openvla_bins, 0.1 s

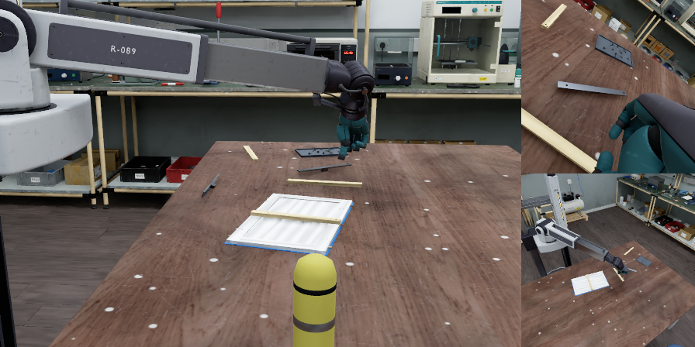R 206 -32 1438, -9 98 16, 20 -14 97, 4, tips 18 31 102, 18 64 103, 6 35 83, -8 31 76, -17 31 67. Base. Camera 1165, 0 -97 -26

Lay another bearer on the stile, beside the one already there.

137 130 126 123 127 133 29 128 128 128 128 128 128 128 128 128 128 128 128 128 128 128 128 128 128
